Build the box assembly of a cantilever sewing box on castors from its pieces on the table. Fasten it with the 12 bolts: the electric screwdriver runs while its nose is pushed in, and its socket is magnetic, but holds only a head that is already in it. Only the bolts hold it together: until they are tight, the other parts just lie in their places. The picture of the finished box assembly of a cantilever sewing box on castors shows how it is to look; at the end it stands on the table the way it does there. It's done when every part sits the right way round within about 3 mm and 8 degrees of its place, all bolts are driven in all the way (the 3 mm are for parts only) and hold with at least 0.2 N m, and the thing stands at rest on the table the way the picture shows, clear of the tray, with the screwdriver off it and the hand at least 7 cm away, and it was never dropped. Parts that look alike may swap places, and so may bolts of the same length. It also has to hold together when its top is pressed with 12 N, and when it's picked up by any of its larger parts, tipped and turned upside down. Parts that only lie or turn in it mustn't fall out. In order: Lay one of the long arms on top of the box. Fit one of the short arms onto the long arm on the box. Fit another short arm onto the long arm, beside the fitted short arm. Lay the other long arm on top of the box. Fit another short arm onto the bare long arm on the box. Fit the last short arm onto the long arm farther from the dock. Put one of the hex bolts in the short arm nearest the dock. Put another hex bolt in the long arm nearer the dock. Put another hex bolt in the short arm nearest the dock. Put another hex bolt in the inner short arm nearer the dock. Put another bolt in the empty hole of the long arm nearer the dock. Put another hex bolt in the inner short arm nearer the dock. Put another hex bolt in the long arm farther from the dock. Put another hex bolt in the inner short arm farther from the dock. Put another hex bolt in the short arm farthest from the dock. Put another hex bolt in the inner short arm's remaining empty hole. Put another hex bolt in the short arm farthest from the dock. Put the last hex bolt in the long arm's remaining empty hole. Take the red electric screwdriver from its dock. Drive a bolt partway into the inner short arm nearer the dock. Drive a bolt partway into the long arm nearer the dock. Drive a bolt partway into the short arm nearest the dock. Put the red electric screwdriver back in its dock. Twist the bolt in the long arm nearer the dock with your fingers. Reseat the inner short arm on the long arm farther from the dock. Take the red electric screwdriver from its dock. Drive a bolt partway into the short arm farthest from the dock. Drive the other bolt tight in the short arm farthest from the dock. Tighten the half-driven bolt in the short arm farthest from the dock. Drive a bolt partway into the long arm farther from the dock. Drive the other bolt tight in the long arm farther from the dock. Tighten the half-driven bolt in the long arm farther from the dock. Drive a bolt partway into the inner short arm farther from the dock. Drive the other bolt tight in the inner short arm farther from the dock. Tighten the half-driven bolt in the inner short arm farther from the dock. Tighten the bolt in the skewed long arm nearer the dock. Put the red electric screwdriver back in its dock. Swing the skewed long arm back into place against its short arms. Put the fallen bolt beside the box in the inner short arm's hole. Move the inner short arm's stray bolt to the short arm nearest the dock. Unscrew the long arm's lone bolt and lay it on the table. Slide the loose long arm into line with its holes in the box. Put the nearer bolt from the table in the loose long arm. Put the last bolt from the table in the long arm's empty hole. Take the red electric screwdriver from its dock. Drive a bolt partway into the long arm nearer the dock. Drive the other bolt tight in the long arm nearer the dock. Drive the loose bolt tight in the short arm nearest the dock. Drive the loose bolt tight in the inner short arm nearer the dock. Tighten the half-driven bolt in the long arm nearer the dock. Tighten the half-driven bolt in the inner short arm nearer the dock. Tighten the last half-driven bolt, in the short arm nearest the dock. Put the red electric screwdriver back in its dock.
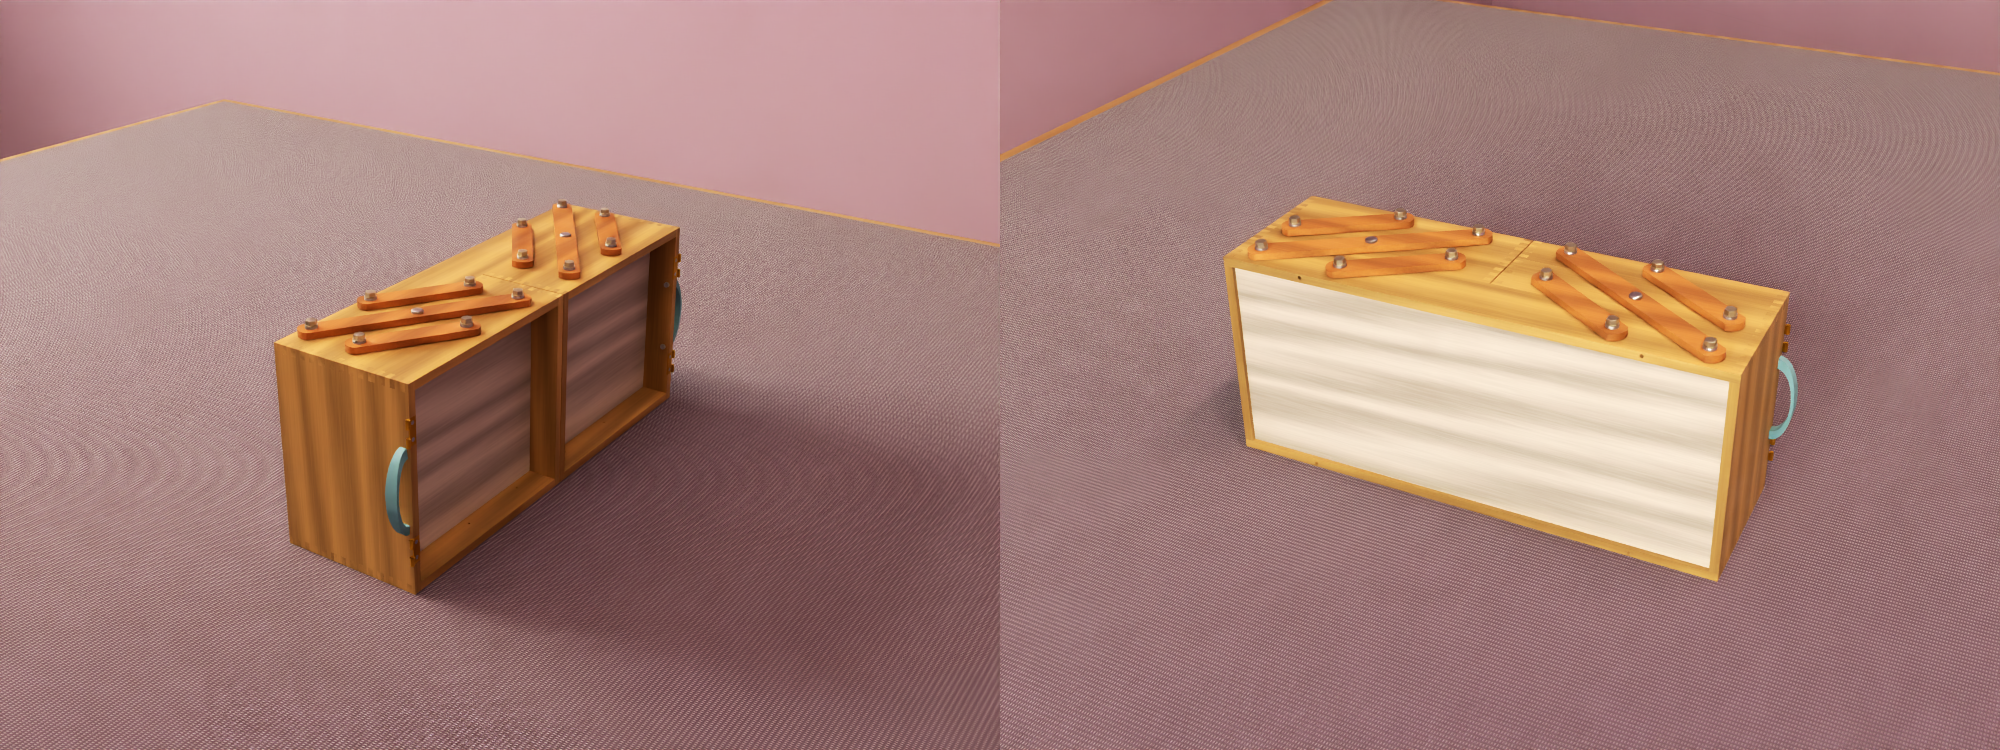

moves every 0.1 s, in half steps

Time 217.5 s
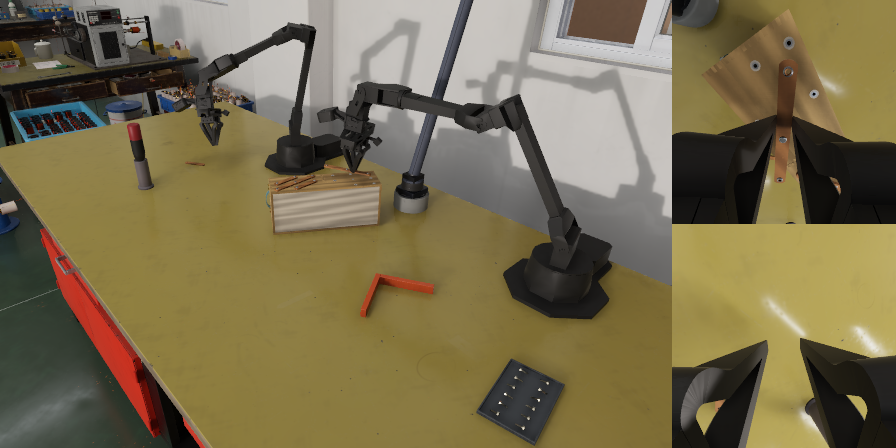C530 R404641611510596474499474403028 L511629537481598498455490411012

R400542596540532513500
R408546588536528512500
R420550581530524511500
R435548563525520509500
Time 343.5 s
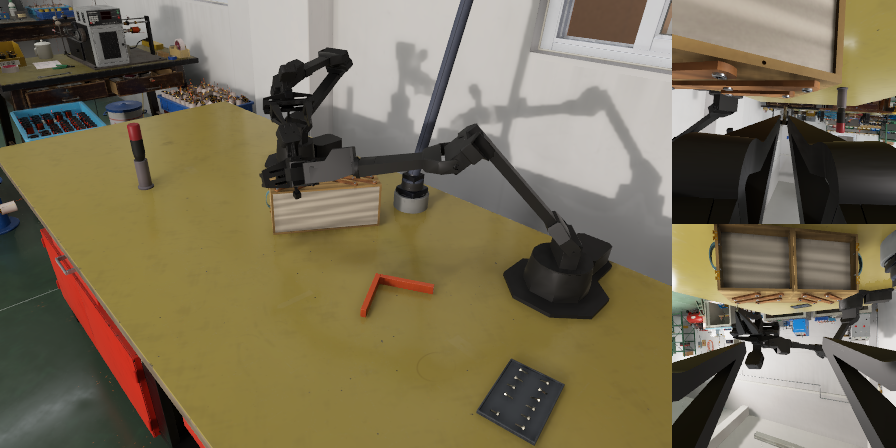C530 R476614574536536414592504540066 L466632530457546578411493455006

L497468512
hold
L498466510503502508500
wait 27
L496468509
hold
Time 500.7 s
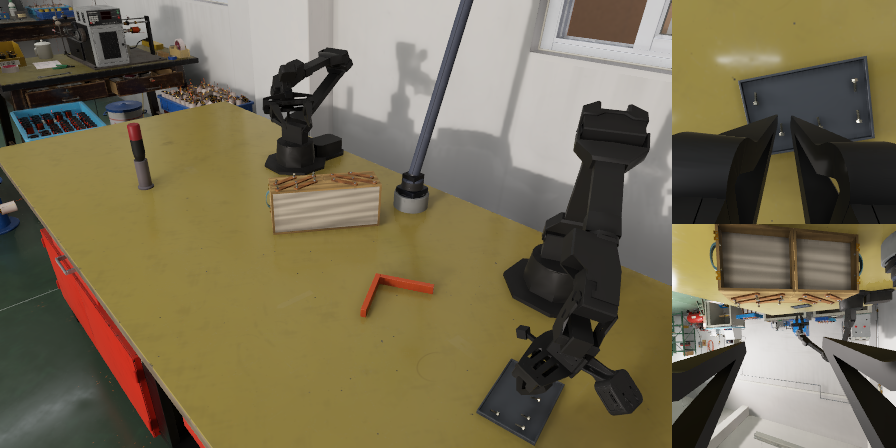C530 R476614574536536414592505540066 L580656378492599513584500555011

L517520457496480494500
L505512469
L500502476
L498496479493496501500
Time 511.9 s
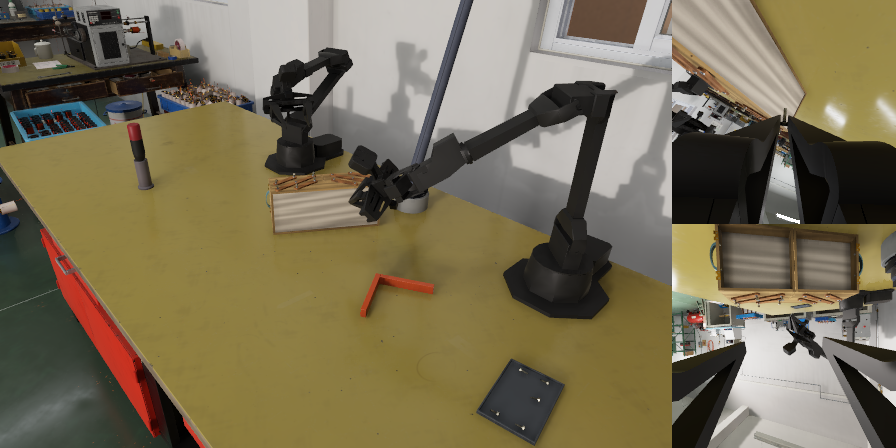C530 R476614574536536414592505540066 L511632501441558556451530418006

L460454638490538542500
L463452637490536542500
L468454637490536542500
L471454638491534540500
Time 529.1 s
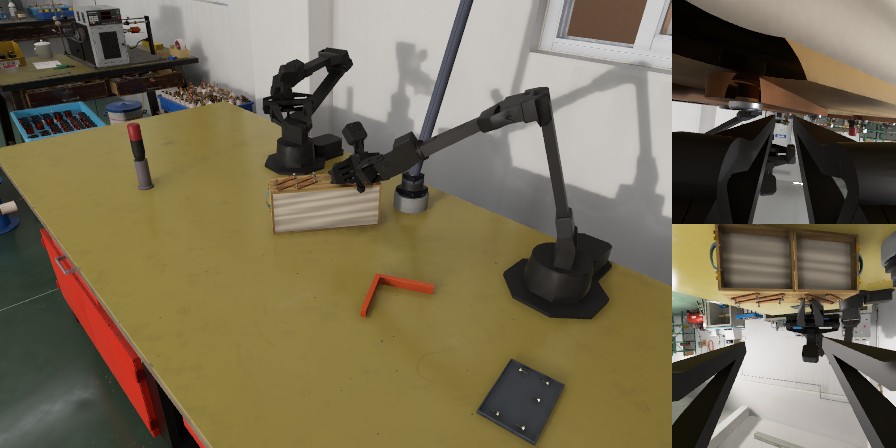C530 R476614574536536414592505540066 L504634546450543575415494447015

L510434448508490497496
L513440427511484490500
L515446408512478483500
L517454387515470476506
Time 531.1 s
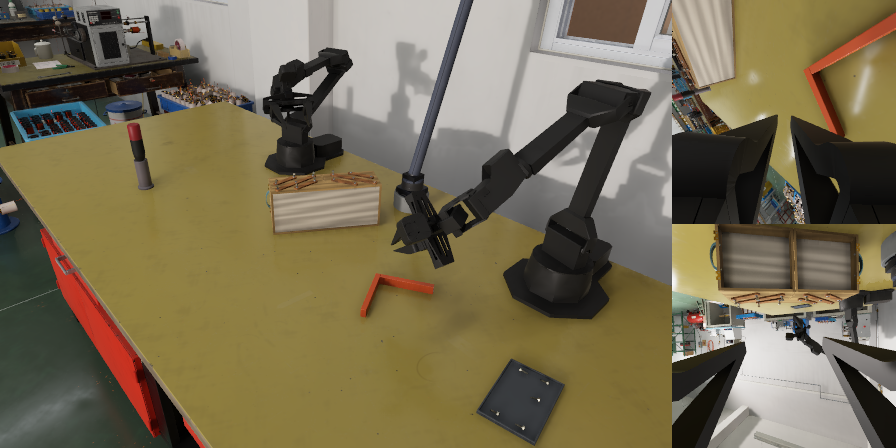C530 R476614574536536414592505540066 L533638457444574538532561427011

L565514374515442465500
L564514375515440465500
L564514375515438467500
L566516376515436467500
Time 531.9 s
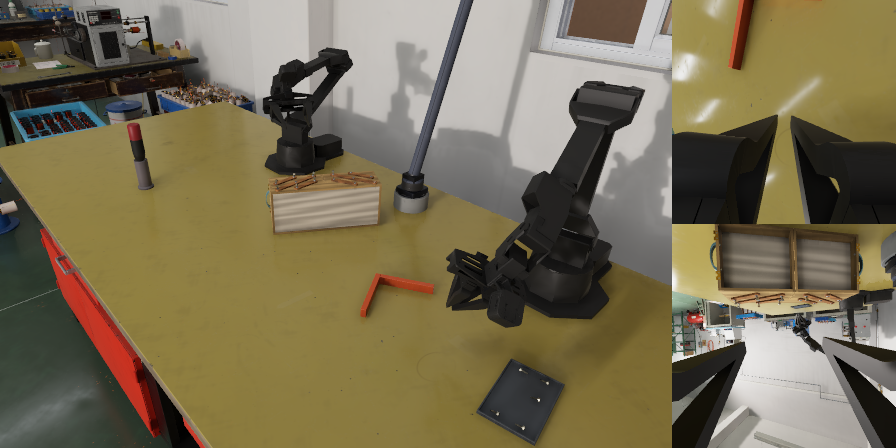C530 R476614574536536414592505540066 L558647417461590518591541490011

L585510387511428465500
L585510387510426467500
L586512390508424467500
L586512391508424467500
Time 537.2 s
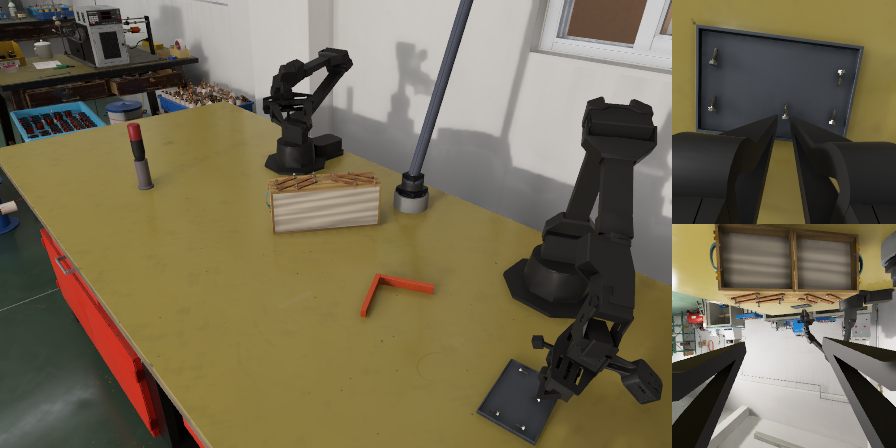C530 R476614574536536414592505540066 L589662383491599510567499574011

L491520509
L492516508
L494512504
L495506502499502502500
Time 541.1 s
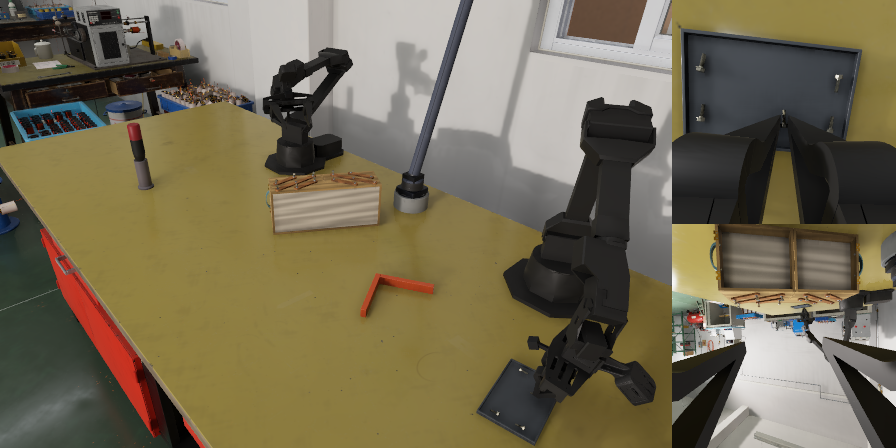C530 R476614574536536414592505540066 L589664385491599511568498573006

L454448525488534517500
L440454546488546521500
L427460566488558527500
L414462580484570530500
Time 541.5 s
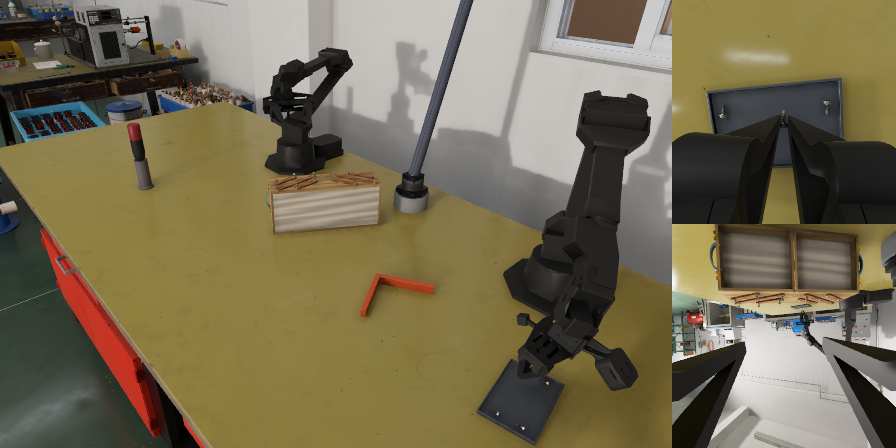C530 R476614574536536414592505540066 L583658390486599509581507559006

L405464591483576534500
L400464598482578536500
L400464602481576538500
L404464602481574538500
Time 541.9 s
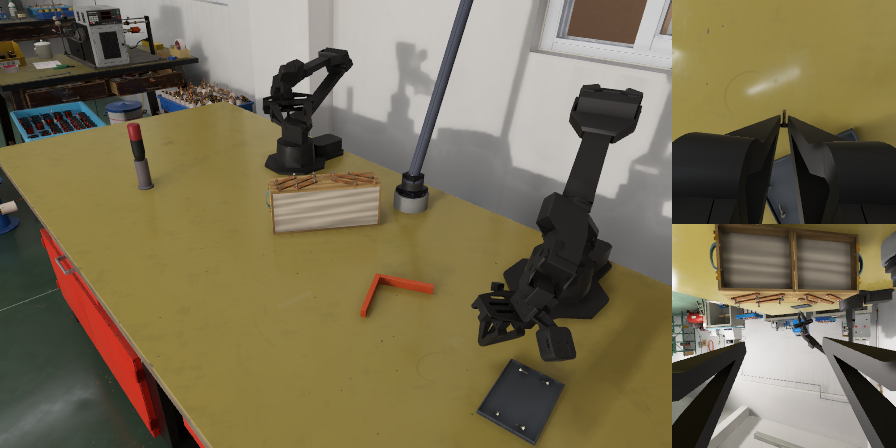C530 R476614574536536414592505540066 L568654404473596511595525519006

L410466604481572538500
L411466607481572538500
L413464612480570539500
L414462615480568539500
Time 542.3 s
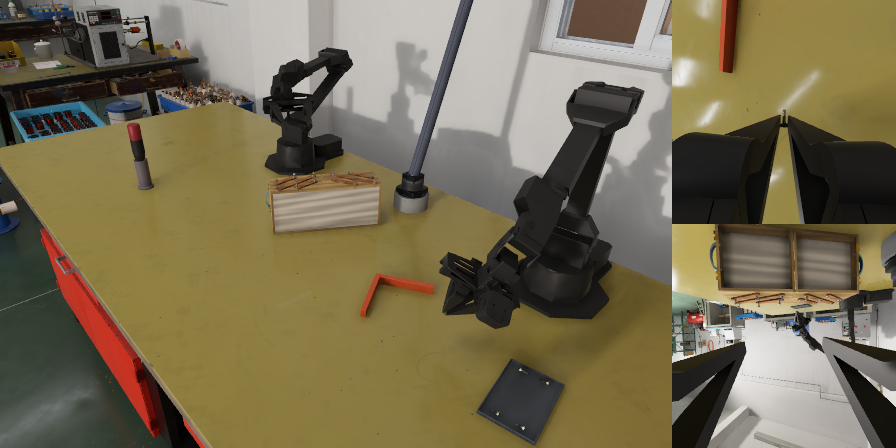C530 R476614574536536414592505540066 L554651421461590516587542476006

L417460618480566539500
L418458619479566541500
L420458620479564541500
L419456622479562541500
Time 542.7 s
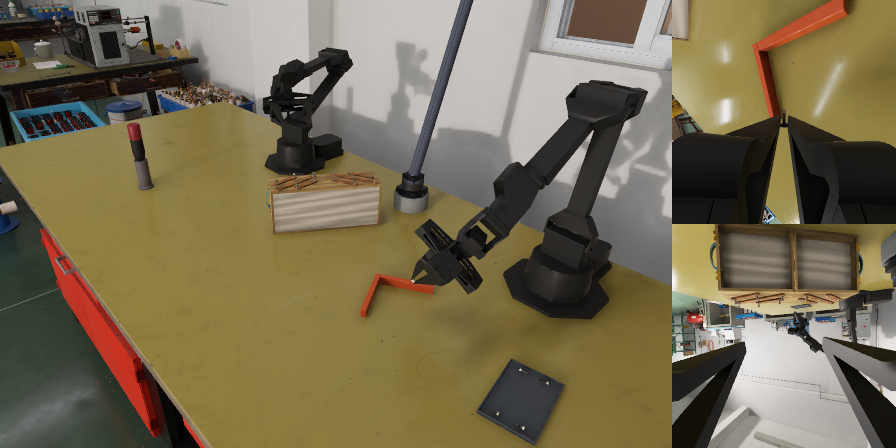C530 R476614574536536414592505540066 L540646442450583525557554438006

L419454622481560542500
L419452622480560544500
L418450619480558544500
L421452623482556545500
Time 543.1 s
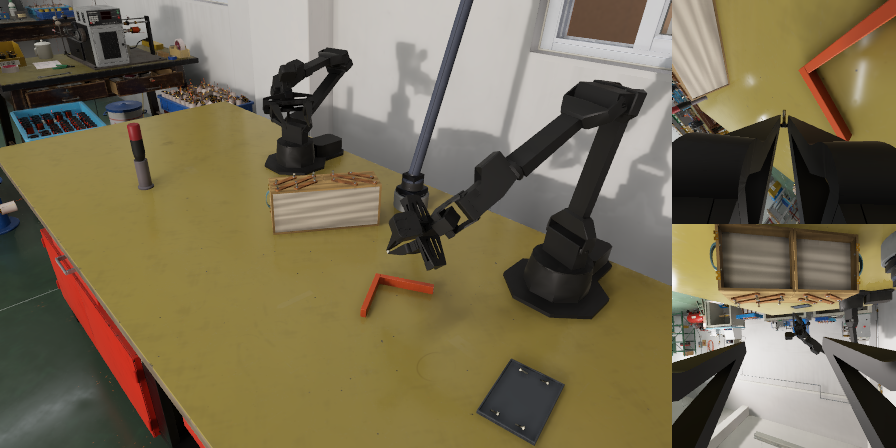C530 R476614574536536414592505540066 L530642459444576534525555420006

L428452628482554545500
L432452632482554545500
L436450634482552545500
L437452636484550545500
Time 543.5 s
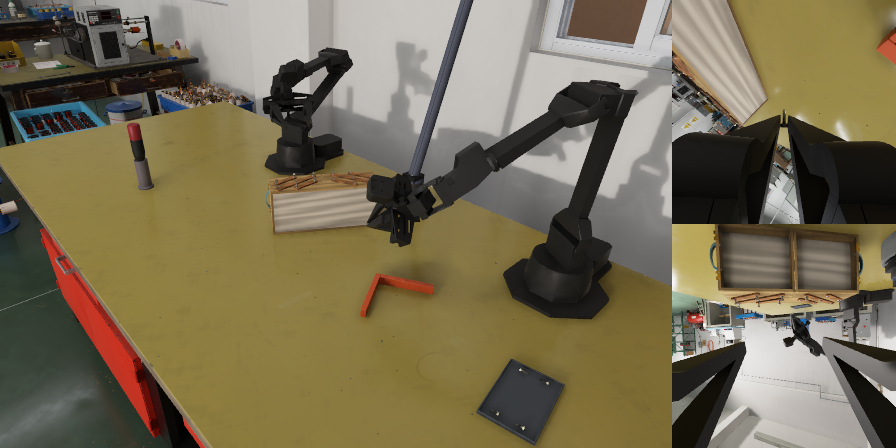C530 R476614574536536414592505540066 L520636481441566546481545413006

L441452638486550546500
L445450638486548546500
L449448639486546546500
L451448640485546548500
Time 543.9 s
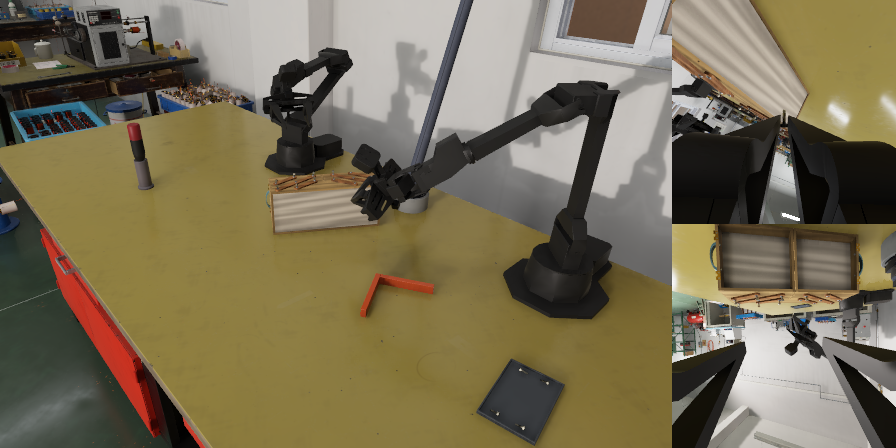C530 R476614574536536414592505540066 L512632502441557557448528419006

L456450643488546547500
L462452643488544547500
L468456637491540544500
L473462624493534541500
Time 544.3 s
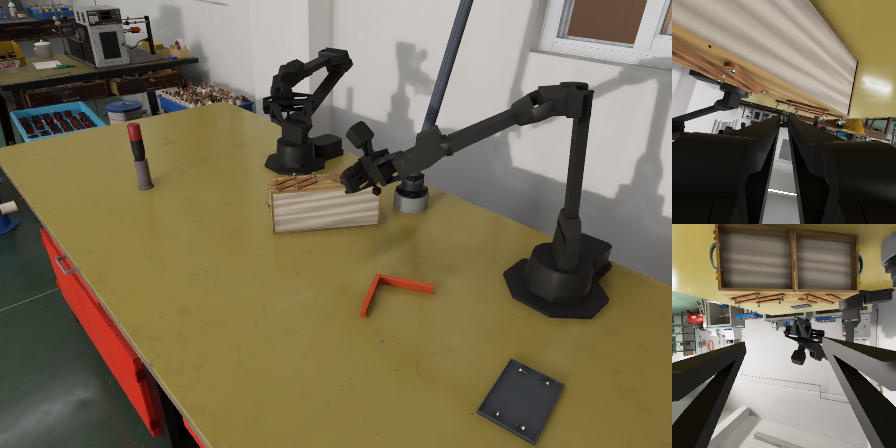C530 R476614574536536414592505540066 L507628521444550566427508432006

L479474602494528532500
L481486577496520524500
L485494553499514517500
L486494531
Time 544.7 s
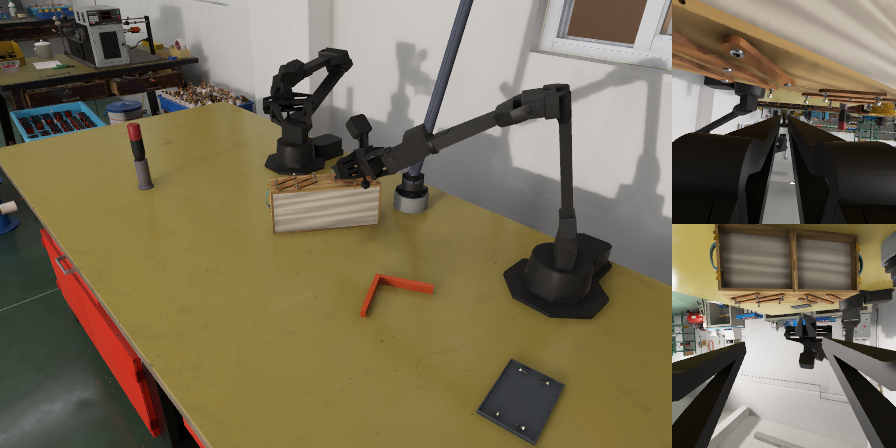C530 R476614574536536414592505540066 L504628537448545573417492445006

L488490517
hold
L491478509
L493476510503502508500
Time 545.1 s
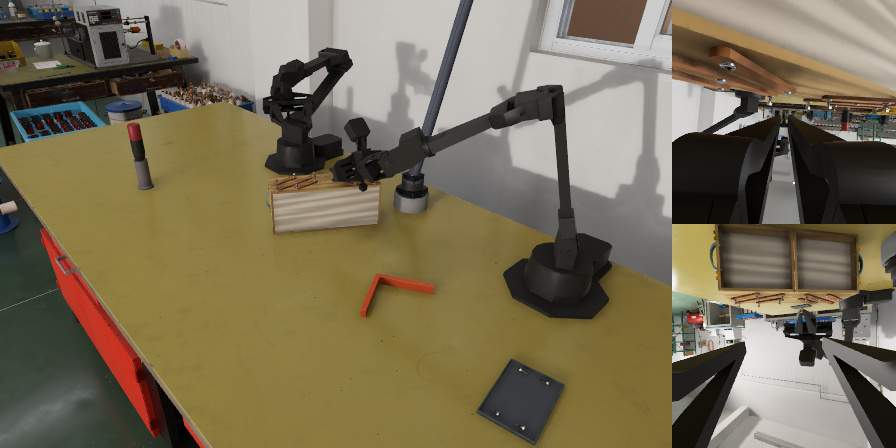C530 R476614574536536414592505540066 L504630538448544573416492446006

hold
hold
hold
hold
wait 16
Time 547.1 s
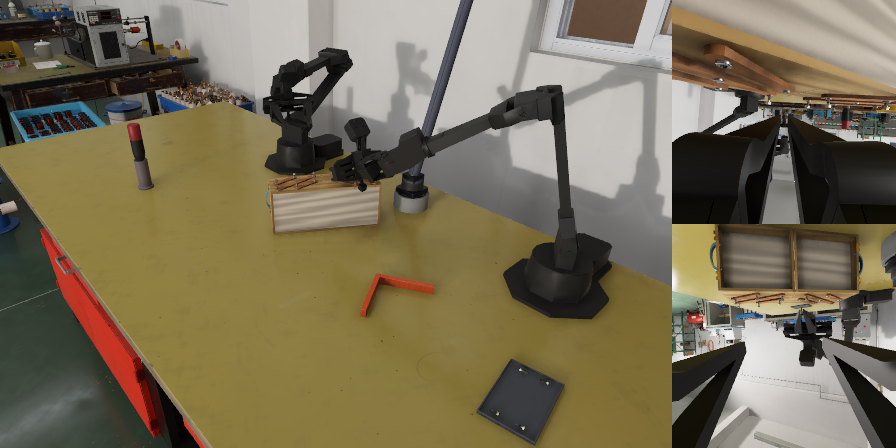C530 R476614574536536414592505540066 L503630538448544573416491446006

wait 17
L495478506
L495480506
L496488505
L498494505503502503500
L498500504502502501500
L501504503
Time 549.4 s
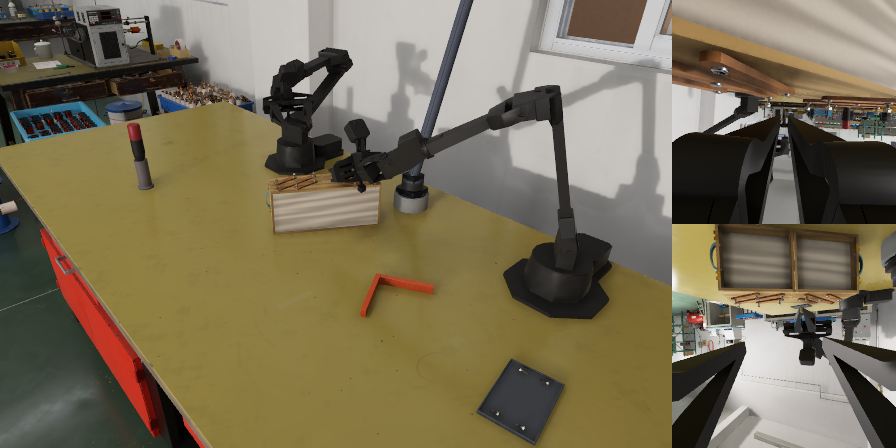C530 R476614574536536414592505540066 L503631538448544574416490447006

L500504500
L502504501
L500502500
L499498502
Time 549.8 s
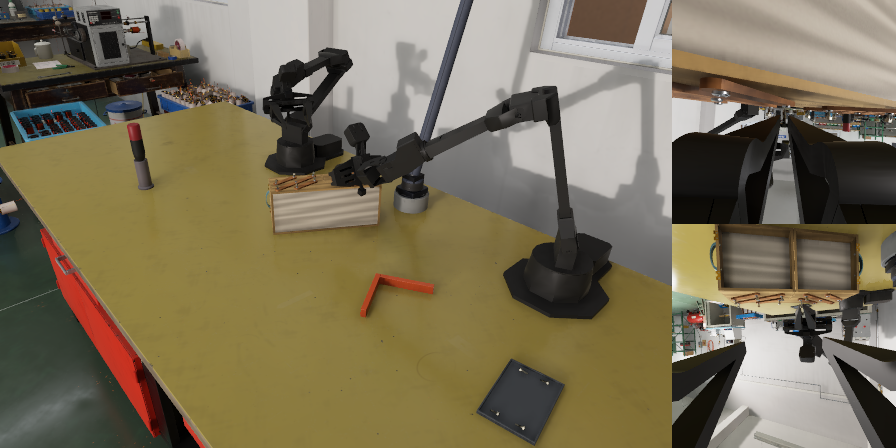C530 R476614574536536414592505540066 L504634538449544574416490447006

L499494502
L499494502
hold
hold
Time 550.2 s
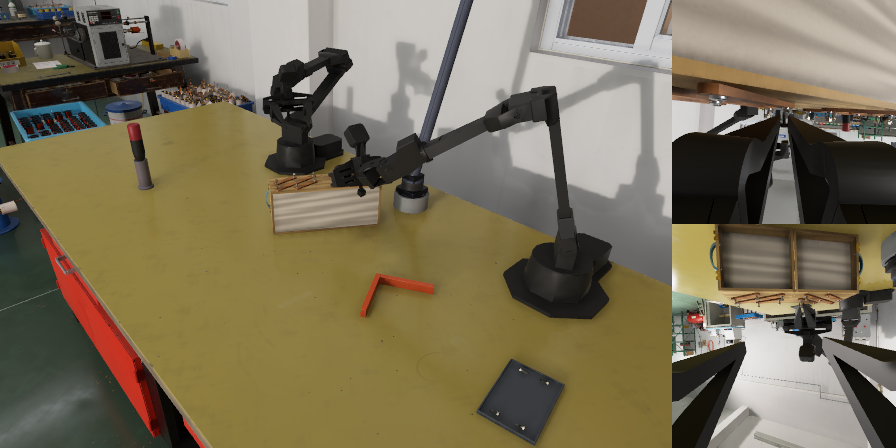C530 R476614574536536414592505540066 L503634539449543574416491447006

hold
hold
hold
hold
L501492503
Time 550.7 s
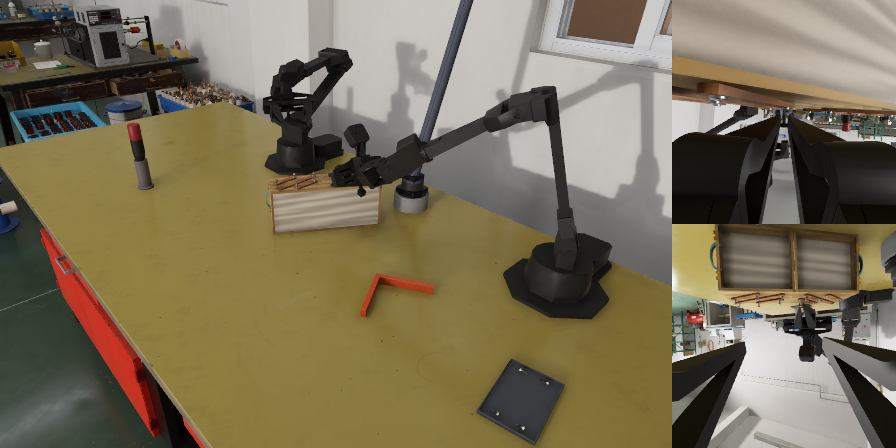C530 R476614574536536414592505540066 L503634539449543574416491447006

hold
L503494503
L503496503
L503498503
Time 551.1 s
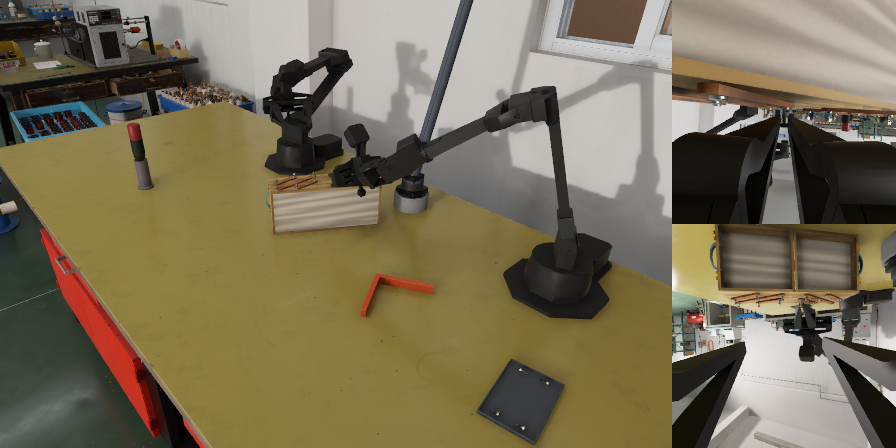C530 R476614574536536414592505540066 L503634539448543574416491447006

hold
hold
hold
hold
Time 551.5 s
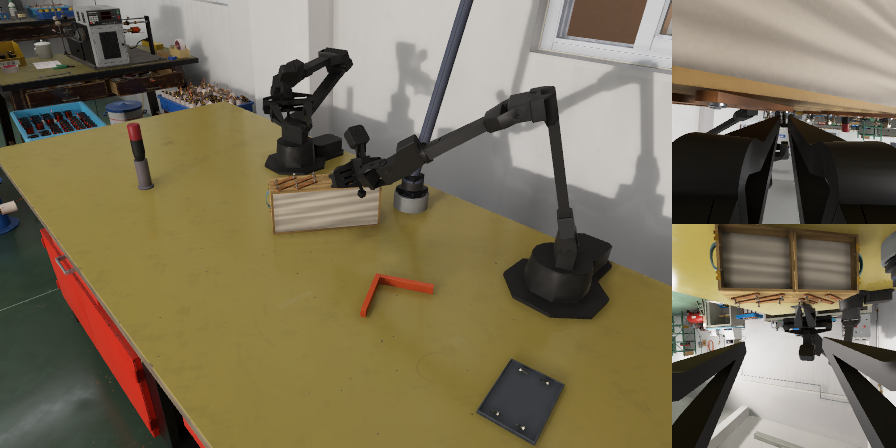C530 R476614574536536414592505540066 L504635539448543574416491447006

L501492503501502503500
hold
hold
hold
hold
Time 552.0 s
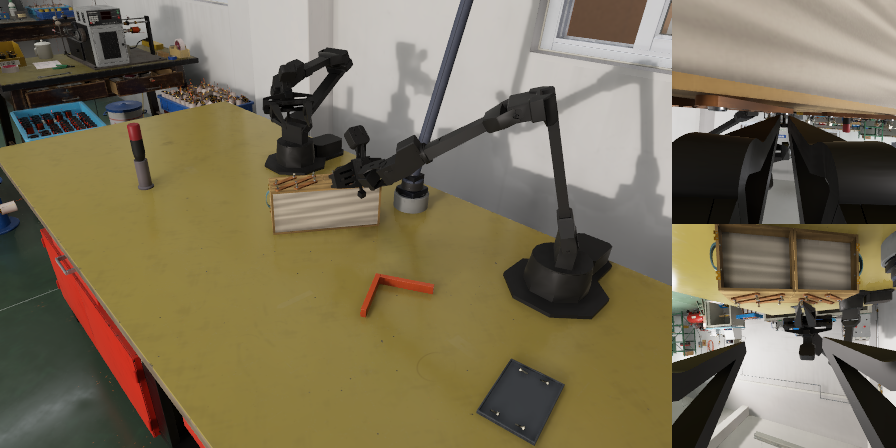C530 R476614574536536414592505540066 L504635539449544574416491447006

hold
L502490501
hold
L501492498
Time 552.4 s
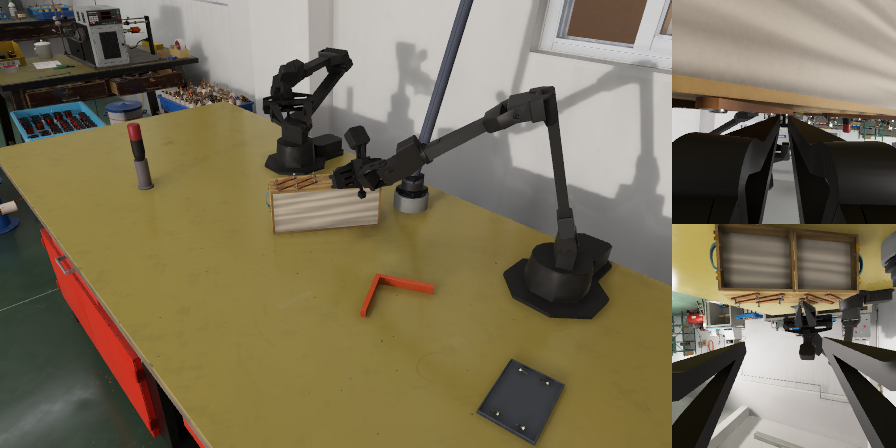C530 R476614574536536414592505540066 L504635539449544574416491447006

hold
L497490497
hold
hold
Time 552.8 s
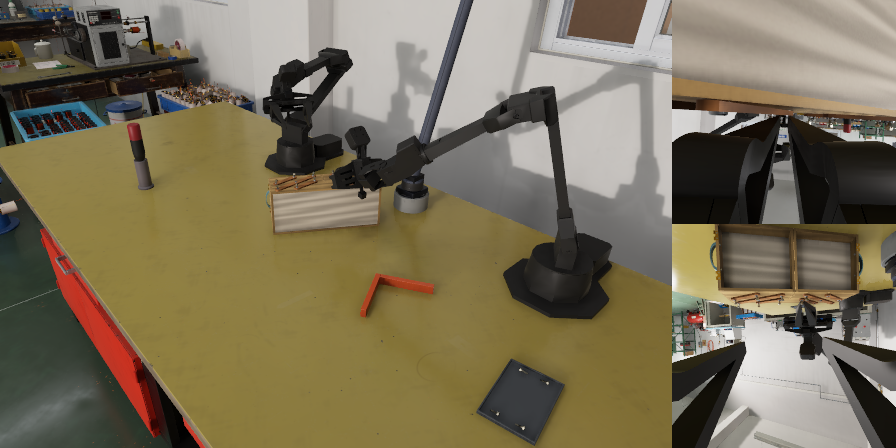C530 R476614574536536414592505540066 L504635539449544574415491448006

hold
hold
hold
hold
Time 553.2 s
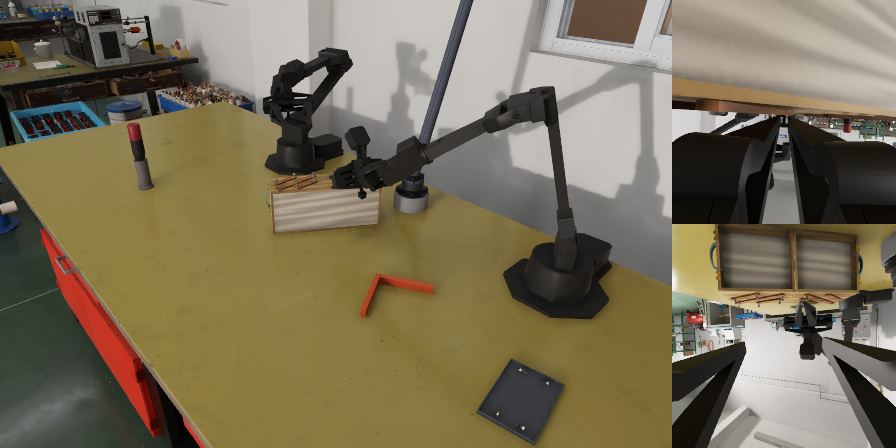C530 R476614574536536414592505540066 L504635539449543574415491448006

hold
hold
hold
hold
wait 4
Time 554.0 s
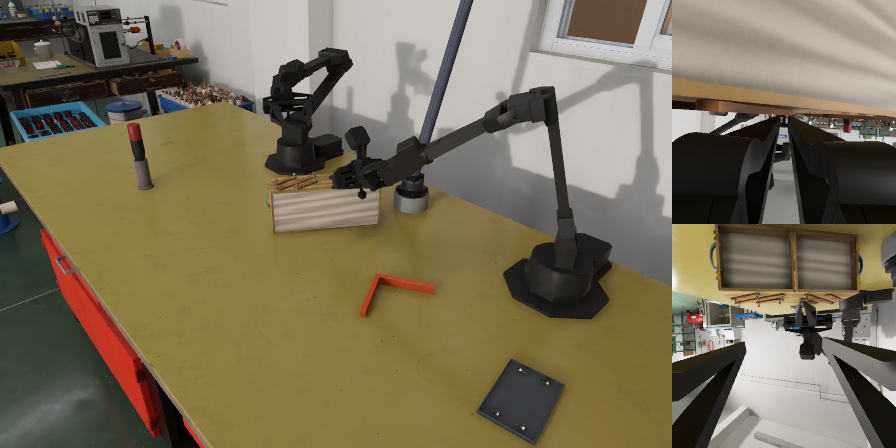C530 R476614574536536414592505540066 L504635539449543574415491448006

hold
hold
hold
hold
hold
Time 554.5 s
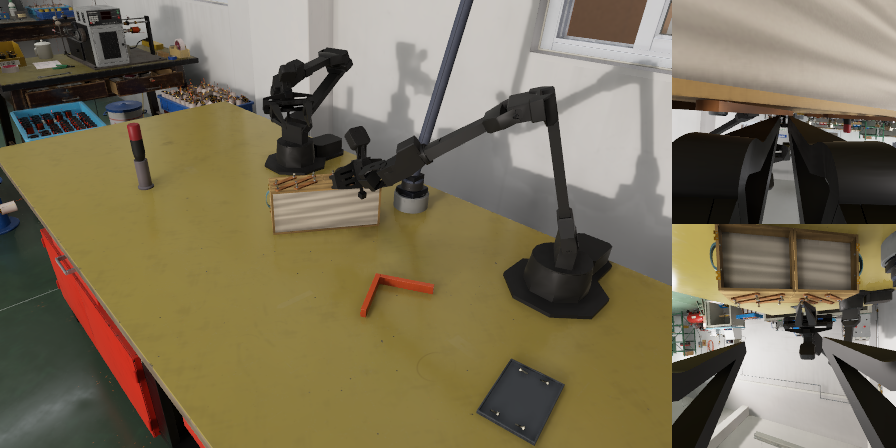C530 R476614574536536414592505540066 L504635539449543574415491448006

hold
hold
hold
hold
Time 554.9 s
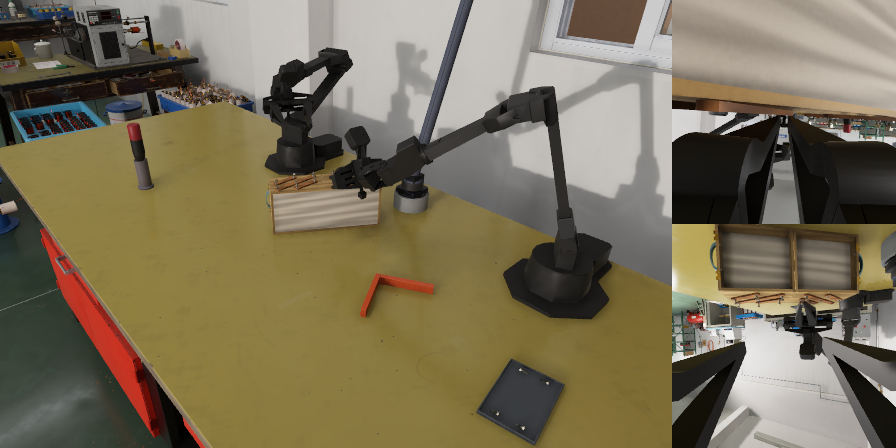C530 R476614574536536414592505540066 L504635539449543574415491448006

hold
hold
hold
hold
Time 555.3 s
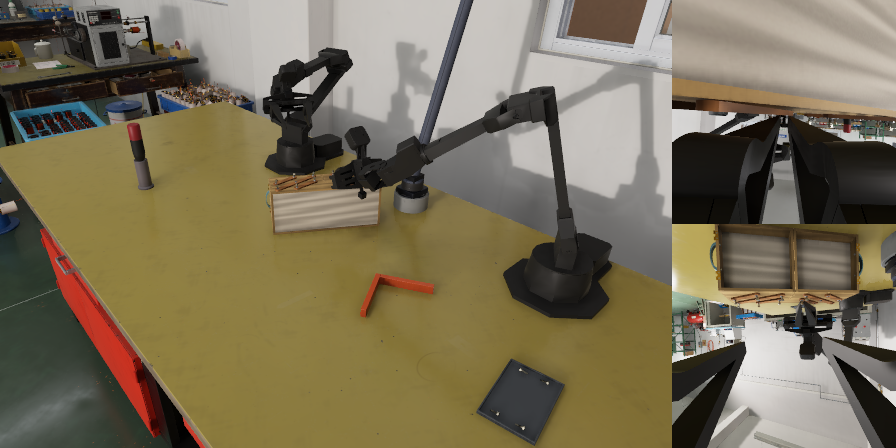C530 R476614574536536414592505540066 L504635539449543574415491448006

hold
hold
hold
hold
L497490497501498503509
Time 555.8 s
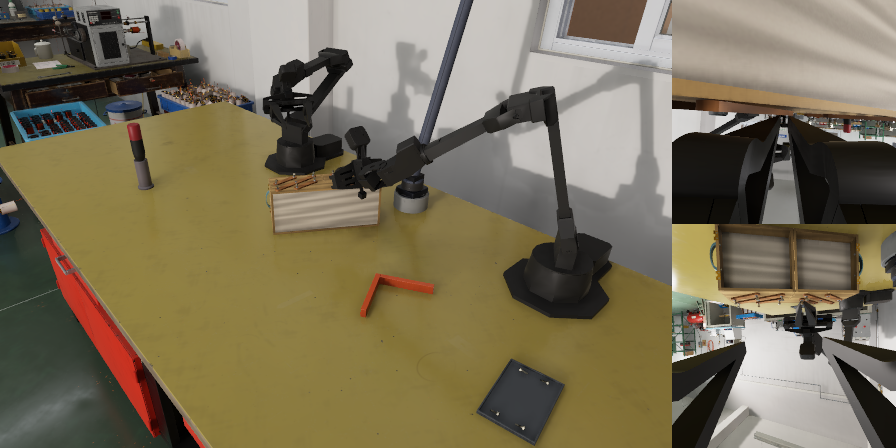C530 R476614574536536414592505540066 L504635539449543574415491448006

hold
hold
hold
L498482499
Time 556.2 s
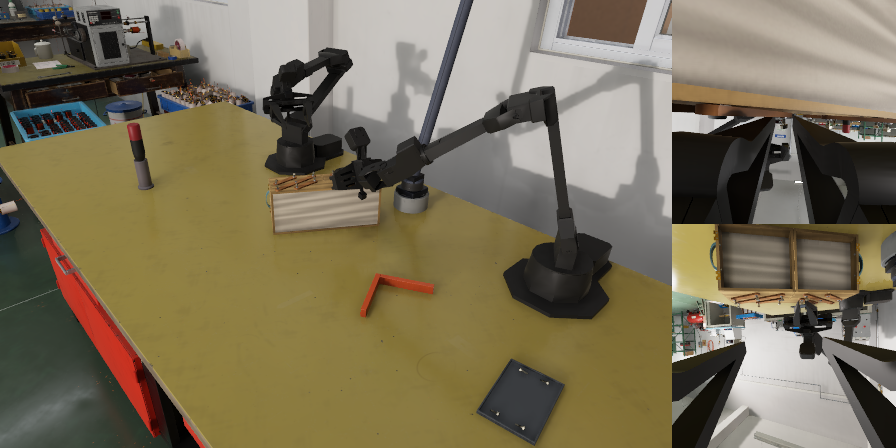C530 R476614574536536414592505540066 L504636538449544574416491447015

L499472497503500503500
L502460495
L505450489504500506500
L510442478504498506500
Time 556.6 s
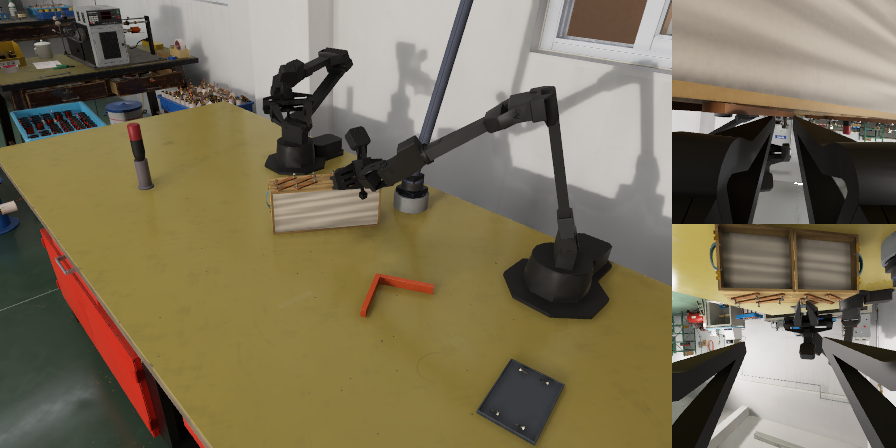C530 R476614574536536414592505540066 L505635538450544574415492447015

L514440463505496502500
L520446445509490495485
L526452426510486487500
L533460407512480479500
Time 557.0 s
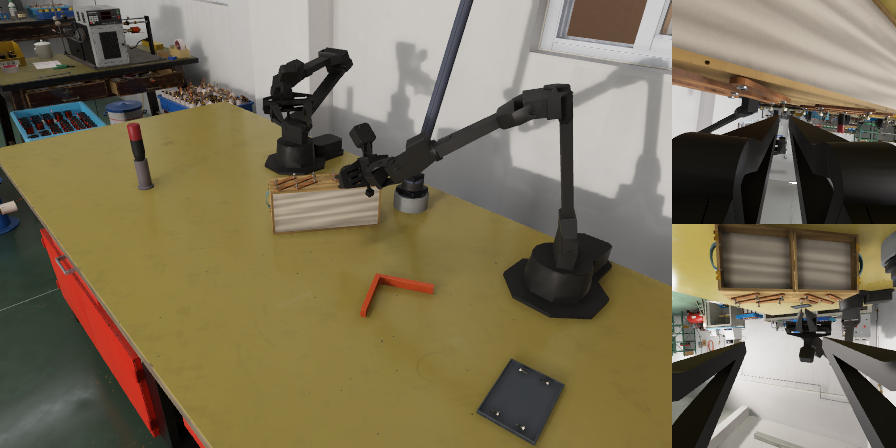C530 R476614574536536414592505540066 L508631532449545573417497444004

L537466387513474471500
L540474376514468464500
L543480368515464461500
L544486366513462460500
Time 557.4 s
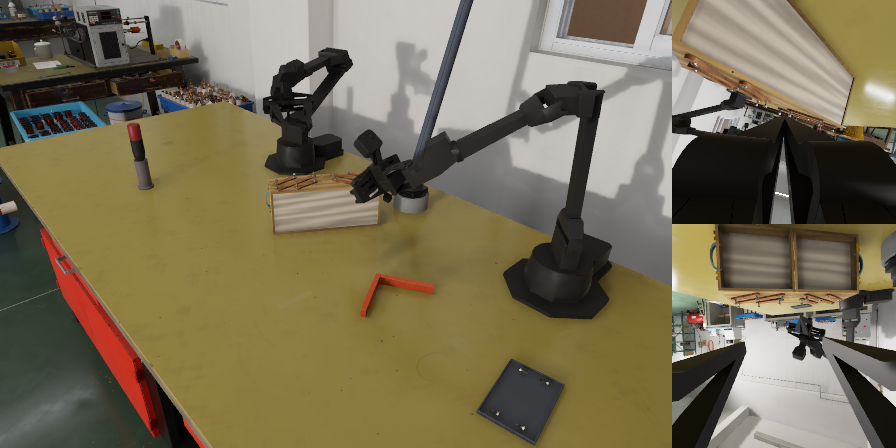C530 R476614574536536414592505540066 L514630514447551568430519431000

L546490367514460458500
L548492368512458457500
L549494366512456457500
L551494365510456458500
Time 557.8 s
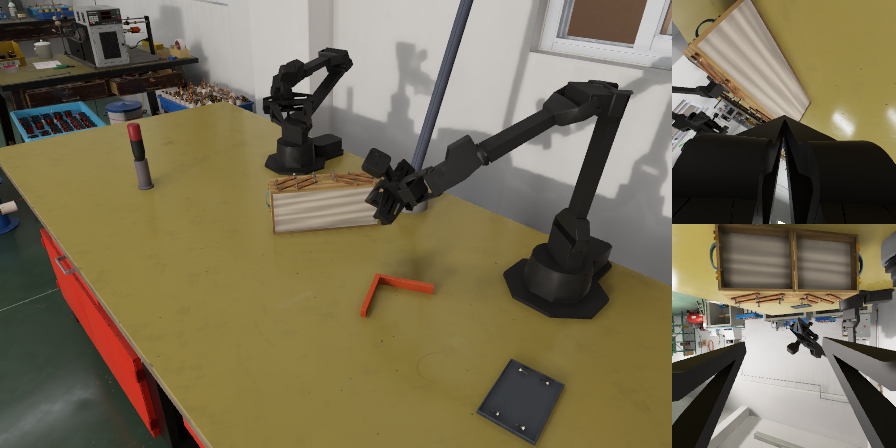C530 R476614574536536414592505540066 L522632493447560560456541420000

L551496365510452458500
L551498365510450458500
L547498365509448460500
L546500363507446459500
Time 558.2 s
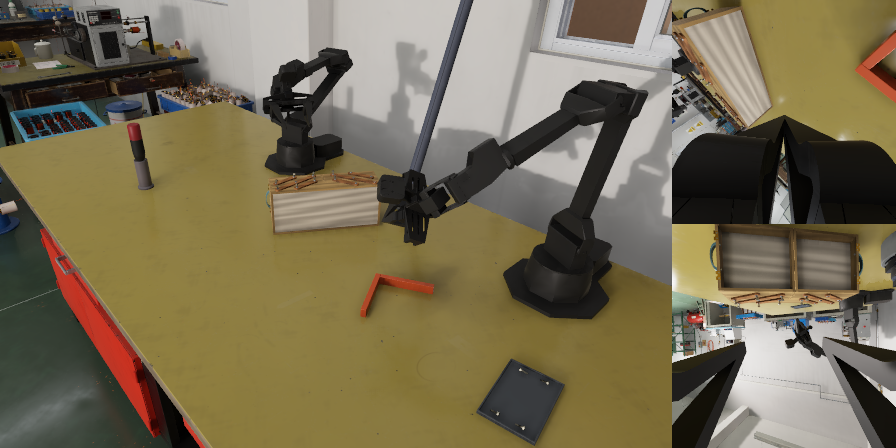C530 R476614574536536414592505540066 L530633471449570550492554416000

L546502363507442459500
L546504363507438459500
L543504364506436461500
L543506364505434460500
